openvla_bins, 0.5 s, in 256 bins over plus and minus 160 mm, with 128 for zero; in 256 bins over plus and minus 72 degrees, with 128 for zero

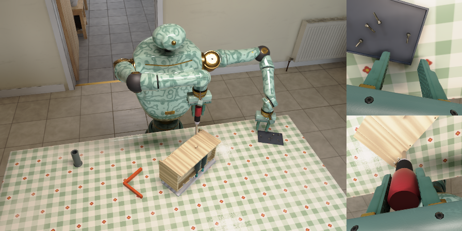R 121 -12 1493, -1 75 67, -98 12 -15, 36. L 537 80 1830, -2 75 67, -99 -12 11, 44. Base. Camera 1318, 1 -74 -67

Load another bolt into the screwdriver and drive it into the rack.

128 129 129 128 128 128 0 128 128 128 128 128 128 102 128 128 128
